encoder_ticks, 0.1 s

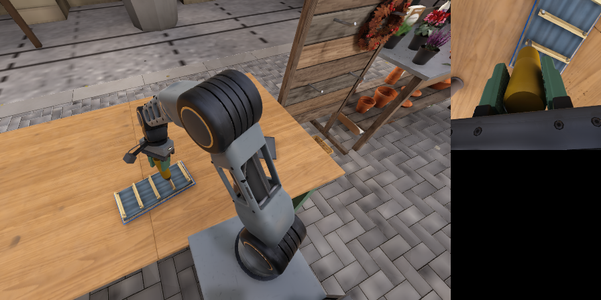R joints -24 24 106 17 57 58, 429 213 222, -19 19 -96, 70 71 0, 36. Torso joints 514. Base. Camera 8 138 774, 56 -23 -79, -38 -92 0
1778,2320,3249,2242,2702,2709,36,514,0,0,2048

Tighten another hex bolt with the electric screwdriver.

1777,2323,3251,2242,2697,2708,26,513,0,0,2048
